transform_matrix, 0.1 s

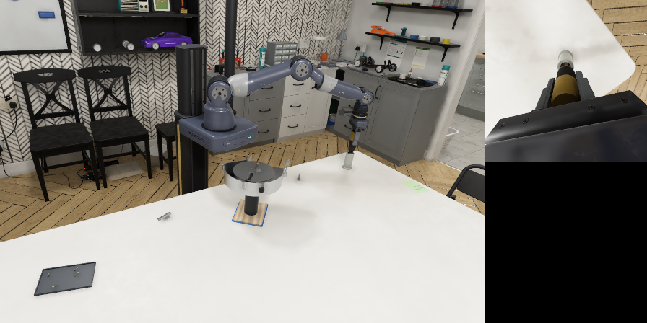R 478 517 151, -1 0 -100, -74 68 0, 36. Base. Camera 1184 -895 776, -64 61 -46, 67 74 5
matrix: -0.678 -0.735 -0.006 0.478 -0.735 0.678 -0.002 0.517 0.006 0.002 -1.000 0.151; gripper: 0.036
base: 0.000 0.000 0.000

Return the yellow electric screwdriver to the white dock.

matrix: -0.677 -0.736 -0.008 0.478 -0.736 0.677 -0.008 0.517 0.011 0.001 -1.000 0.152; gripper: 0.000
